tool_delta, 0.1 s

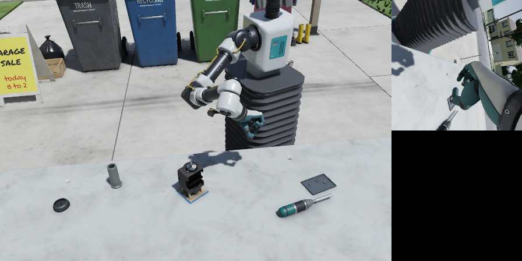R 191 805 1076, 36 90 -22, 52 0 85, 9, tips 17 30 107, 18 64 107, 6 44 74, -10 40 66, -21 39 59. Base. Camera 1750, -3 58 81, 100 6 0

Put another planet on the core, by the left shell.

R500500500500500500501t500500500i500499500m500500500r500500500l500500500 B508548485
